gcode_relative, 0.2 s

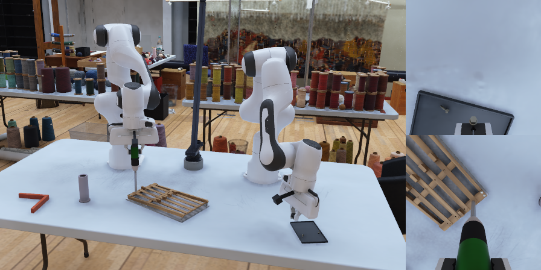R 411 -157 214, 1 0 -100, 39 -92 0, 32. L 542 513 69, 9 -13 -99, -83 -56 0, 2. Camera 1976 465 808, -93 -20 -30, -21 98 2

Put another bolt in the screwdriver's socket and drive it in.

T1 G91 G1 X0.0 Y-0.2 Z-0.8 A0.0 B0.0 C0.0 S0.3
T2 G91 G1 X0.0 Y-38.9 Z13.7 A-6.8 B-4.3 C-0.1 S0.0
